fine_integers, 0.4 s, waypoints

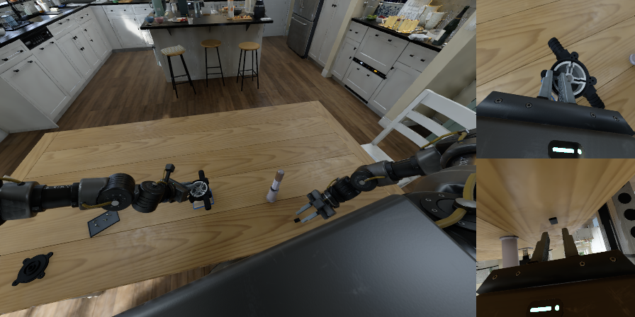R 244 -362 798, -4 74 -67, -100 -5 0, 26. L 506 52 882, 45 -50 -74, -74 -67 0, 13. Base. Camera 121 -27 1485, 59 -22 -78, -35 -94 0
24355,-36218,79841,-17707,16891,7950,2550,50622,5178,88212,24558,-10954,9424,1322,0,0,0

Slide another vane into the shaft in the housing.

24358,-36203,79847,-17709,16892,7948,2550,50542,5210,88194,24545,-10923,9443,4622,-1,2,0
